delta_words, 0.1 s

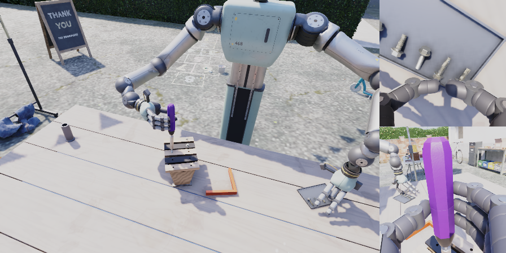R -63 517 702, 78 -1 -63, -63 -2 -78, 21, tips 0 -21 144, 23 18 146, 0 17 146, -23 18 146. L 618 783 555, -3 100 -2, 78 3 63, 5, tips 0 12 129, 23 -102 129, 0 -10 131, -23 -102 130. Base. Camera 807, 2 61 79, 100 -3 0

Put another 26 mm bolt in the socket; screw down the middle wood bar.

R down 8 tipaway 0 close 15t500531484i500483493m500482493r500483494 L tipaway 0 open 1t500500500i500500500m500500500r500500500 B500500500
